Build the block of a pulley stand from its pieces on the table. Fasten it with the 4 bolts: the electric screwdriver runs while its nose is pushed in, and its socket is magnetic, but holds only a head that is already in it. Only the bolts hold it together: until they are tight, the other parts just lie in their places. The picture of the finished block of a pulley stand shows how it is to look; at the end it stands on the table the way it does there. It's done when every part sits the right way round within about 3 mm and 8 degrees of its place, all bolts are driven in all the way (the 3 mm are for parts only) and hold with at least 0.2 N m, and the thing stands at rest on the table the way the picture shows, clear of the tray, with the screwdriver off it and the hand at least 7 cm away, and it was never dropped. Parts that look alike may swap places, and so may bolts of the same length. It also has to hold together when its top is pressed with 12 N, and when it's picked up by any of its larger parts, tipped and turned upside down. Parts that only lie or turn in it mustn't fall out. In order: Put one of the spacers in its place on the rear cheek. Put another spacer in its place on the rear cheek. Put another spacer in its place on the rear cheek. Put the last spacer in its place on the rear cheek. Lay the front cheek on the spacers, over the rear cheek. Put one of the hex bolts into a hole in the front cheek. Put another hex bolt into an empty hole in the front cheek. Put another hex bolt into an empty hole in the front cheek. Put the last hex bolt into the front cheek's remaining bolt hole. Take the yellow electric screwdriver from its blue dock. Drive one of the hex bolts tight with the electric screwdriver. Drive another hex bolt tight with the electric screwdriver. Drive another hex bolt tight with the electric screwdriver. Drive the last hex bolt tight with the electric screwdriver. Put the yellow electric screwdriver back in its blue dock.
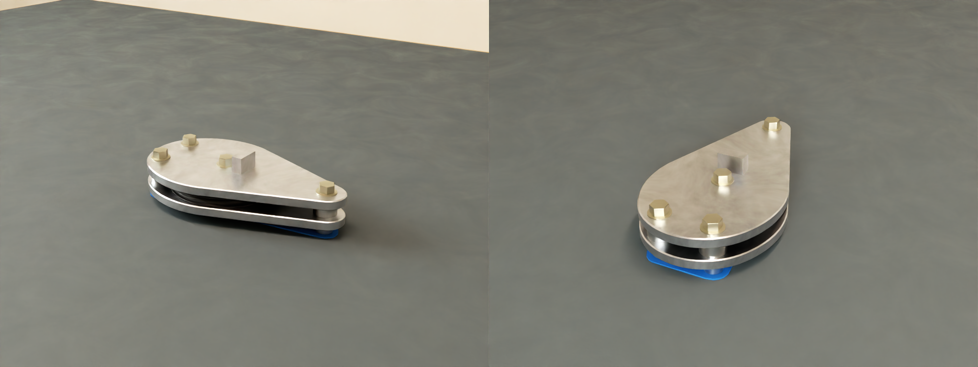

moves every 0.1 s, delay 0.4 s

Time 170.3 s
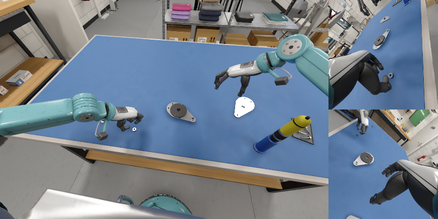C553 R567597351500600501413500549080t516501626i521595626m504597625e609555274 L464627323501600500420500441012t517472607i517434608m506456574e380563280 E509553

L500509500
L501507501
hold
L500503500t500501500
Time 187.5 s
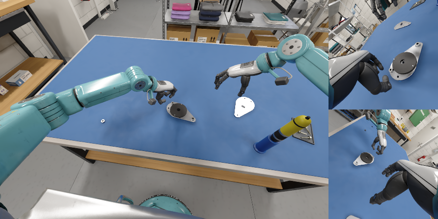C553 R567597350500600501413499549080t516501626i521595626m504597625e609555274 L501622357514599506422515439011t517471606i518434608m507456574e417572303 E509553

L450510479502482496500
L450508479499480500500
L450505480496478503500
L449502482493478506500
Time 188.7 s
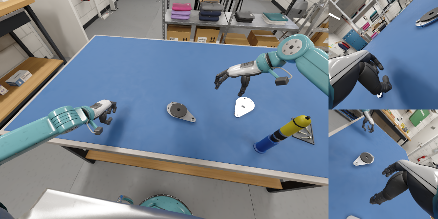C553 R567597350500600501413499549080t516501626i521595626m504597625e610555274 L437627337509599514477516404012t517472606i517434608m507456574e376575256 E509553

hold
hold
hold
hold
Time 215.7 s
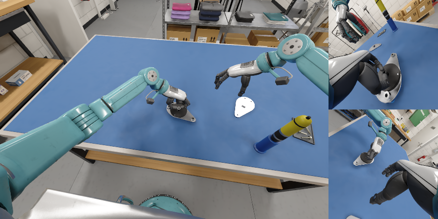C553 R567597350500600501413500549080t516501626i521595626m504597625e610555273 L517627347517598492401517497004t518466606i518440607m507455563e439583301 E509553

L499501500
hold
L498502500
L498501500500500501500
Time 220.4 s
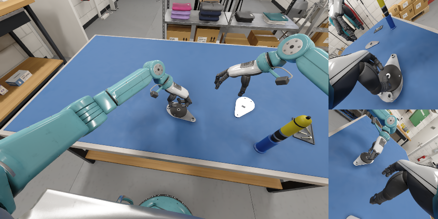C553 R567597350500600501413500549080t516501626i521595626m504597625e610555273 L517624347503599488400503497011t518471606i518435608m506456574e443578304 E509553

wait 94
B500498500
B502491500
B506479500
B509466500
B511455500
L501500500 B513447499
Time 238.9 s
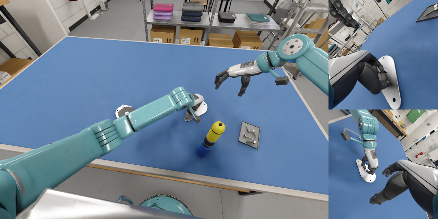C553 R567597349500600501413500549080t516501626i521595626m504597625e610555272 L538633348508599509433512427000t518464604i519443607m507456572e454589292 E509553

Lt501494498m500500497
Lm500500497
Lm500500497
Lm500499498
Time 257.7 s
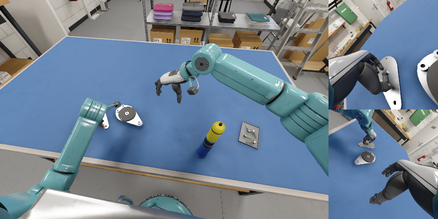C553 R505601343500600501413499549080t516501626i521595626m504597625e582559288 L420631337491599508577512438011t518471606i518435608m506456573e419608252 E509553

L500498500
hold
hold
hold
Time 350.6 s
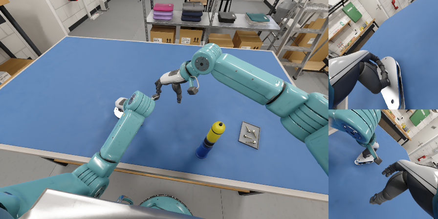C553 R505601343500600501413499549080t516501626i521595626m504597625e582559288 L457625338491599510583513446000t519464606i520446609m507455563e444608264 E509553

hold
Li502507495
hold
hold
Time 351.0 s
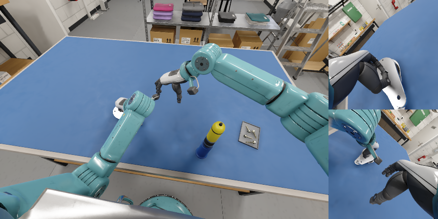C553 R505601343500600501413499549080t516501626i521595626m504597625e582559288 L457625338491599510583513446000t520464606i519445609m507455563e444608264 E509553

Lt500492496
hold
Li500508495
hold
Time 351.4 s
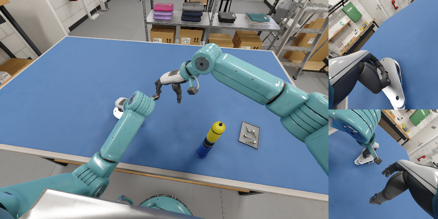C553 R505601343500600501413499549080t516501626i521595626m504597625e582559288 L457625338491599510583513446000t520464606i519445609m507455563e444608264 E509553

hold
Li502507495
hold
hold
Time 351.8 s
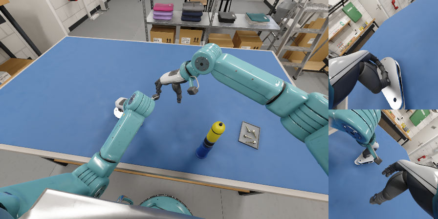C553 R505601343500600501413499549080t516501626i521595626m504597625e582559288 L457625338491599510583513446000t520463606i519445609m507455563e444608264 E509553

Li501508495
hold
hold
hold
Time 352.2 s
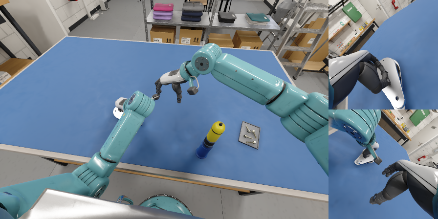C553 R505601343500600501413499549080t516501626i521595626m504597625e582559288 L457625338491599510583513446000t520463607i519445609m507455563e444608264 E509553

Lt500492495
hold
hold
L501500500501501501500
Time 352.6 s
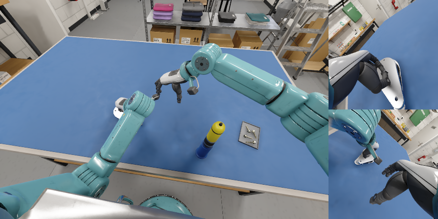C553 R505601343500600501413499549080t516501626i521595626m504597625e582559288 L457625338491599510583513446000t520463607i519445609m507455563e444608264 E509553

L501500500502501501500
L500500499502501501500
L500500500502501501500
L500500500502500501500
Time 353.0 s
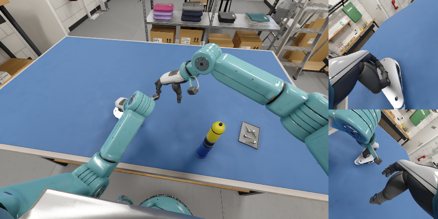C553 R505601343500600501413499549080t516501626i521595626m504597625e582559288 L457625338491599510583513446000t520463606i519445609m507455563e444608264 E509553

L501500500502500501500
L501500499
hold
L500500500501500500500
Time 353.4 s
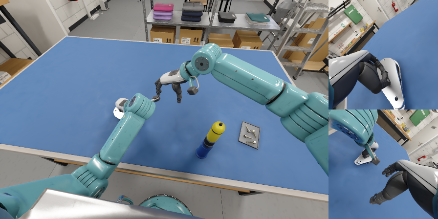C553 R505601343500600501413499549080t516501626i521595626m504597625e582559288 L458625338490599513582516445000t520463606i519445609m507455563e443608262 E509553

hold
Lt499492495
hold
hold
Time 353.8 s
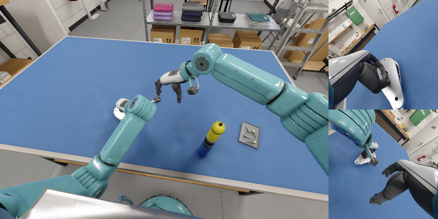C553 R505601343500600501413499549080t516501626i521595626m504597625e582559288 L458625338489598515582518445000t520463606i519445609m507455563e443608262 E509553

hold
hold
hold
hold
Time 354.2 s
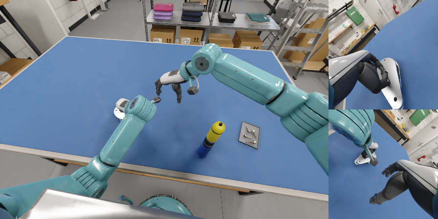C553 R505601343500600501413499549080t516501626i521595626m504597625e582559288 L458626338489598515582518445000t519463606i519445609m507455563e443608262 E509553

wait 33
Lt499492495
hold
hold
hold
hold
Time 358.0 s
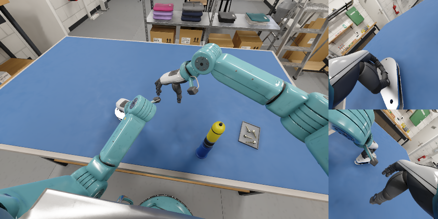C553 R505601343500600501413499549080t516501626i521595626m504597625e582559288 L458626338489598515582518445000t519464606i519445609m507455563e443608262 E509553

hold
Li501508494
hold
hold
hold
Lt501493496
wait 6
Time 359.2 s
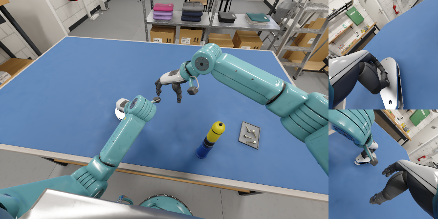C553 R505601343500600501413499549080t516501626i521595626m504597625e582559288 L458626338489598515582518445000t518463606i519445609m507455563e443608262 E509553

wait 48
Lt501493497i502509494
hold
hold
hold
hold
hold
hold
hold
hold
hold
hold
hold
hold
hold
hold
hold
hold
hold
hold
hold
hold
hold
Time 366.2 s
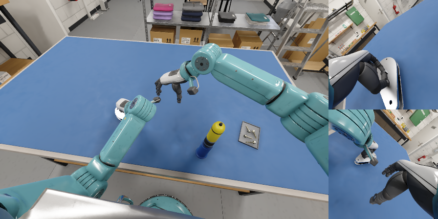C553 R505601343500600501413499549080t516501626i521595626m504597625e582559288 L458626338489598515582518445000t518464606i519445609m507455563e443608262 E509553

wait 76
Li502509493
hold
hold
hold
hold
hold
hold
hold
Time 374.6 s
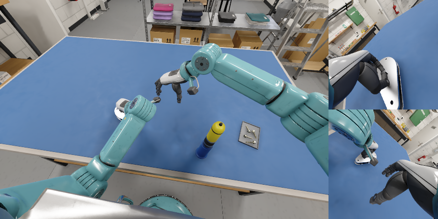C553 R505601343500600501413499549080t516501626i521595626m504597625e582559288 L458626338489598515582518445000t518464606i519445609m507455563e443608262 E509553

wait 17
L499499500501499500500
hold
L500499500501499500500
L500499500501499501500
Li502508494
L500499500501500500500
hold
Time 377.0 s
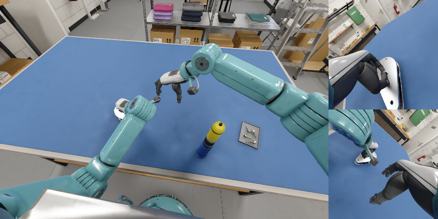C553 R505601343500600501413499549080t516501626i521595626m504597625e582559288 L458625339489598516582518446000t518464606i519445609m507455563e443608262 E509553

hold
hold
hold
hold
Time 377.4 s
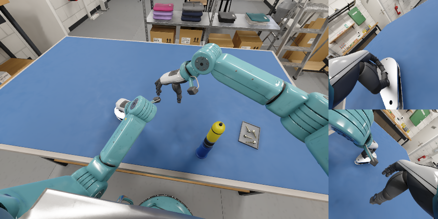C553 R505601343500600501413499549080t516501626i521595626m504597625e582559288 L458625339488598517582519447000t518464606i520445608m507455563e443608261 E509553

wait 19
Lt501493496
hold
hold
hold
hold
hold
hold
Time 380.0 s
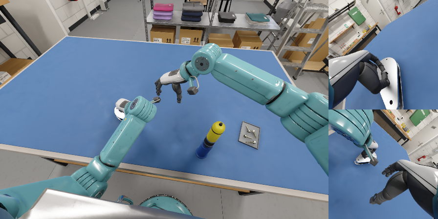C553 R505601343500600501413499549080t516501626i521595626m504597625e582559288 L458625339488598517582519447000t518464606i520445608m507455563e443608261 E509553

hold
hold
Li500508495
hold
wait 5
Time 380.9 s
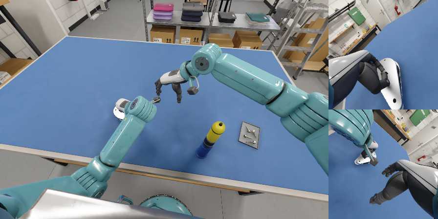C553 R505601343500600501413499549080t516501626i521595626m504597625e582559288 L458625339488598517582519447000t518464606i519445608m507455563e443608261 E509553

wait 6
Lt501492496
L500500500
L500501500
L500502500
L500503500
hold
hold
hold
hold
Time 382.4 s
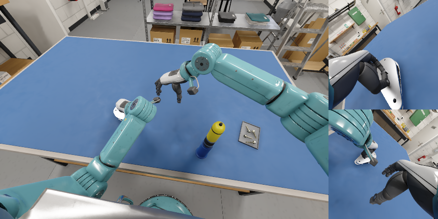C553 R505601343500600501413499549080t516501626i521595626m504597625e582559288 L458626339488598517582519447000t518464606i519445608m507455563e443609261 E509553

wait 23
Lt501492495
hold
Li502507495
hold
hold
L500500500t500492496
Li500507496
hold
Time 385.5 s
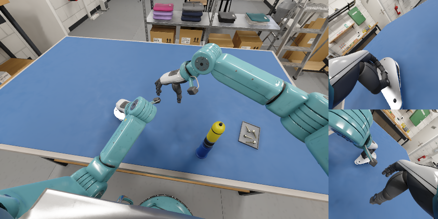C553 R505601343500600501413499549080t516501626i521595626m504597625e582559288 L458626339488598517582519447000t519464606i519445608m507455563e443609261 E509553

hold
hold
hold
hold
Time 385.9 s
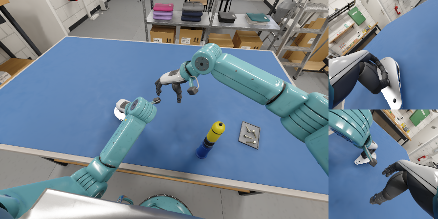C553 R505601343500600501413499549080t516501626i521595626m504597625e582559288 L458626339488598517582519447000t518464606i519445608m507455563e443609261 E509553

hold
hold
hold
hold
hold
hold
hold
hold
hold
hold
hold
hold
hold
hold
hold
hold
Lt500492495
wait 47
Lt500491495
hold
hold
hold
hold
hold
hold
hold
hold
hold
hold
hold
hold
L500499500
hold
hold
hold
hold
hold
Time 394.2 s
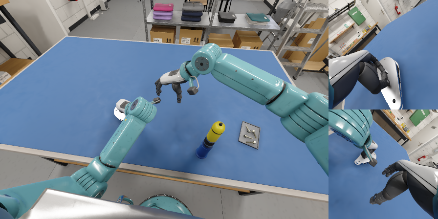C553 R505601343500600501413499549080t516501626i521595626m504597625e582559288 L457626338488598517582519447000t518464606i519445608m507455563e443609261 E509553

hold
hold
hold
hold
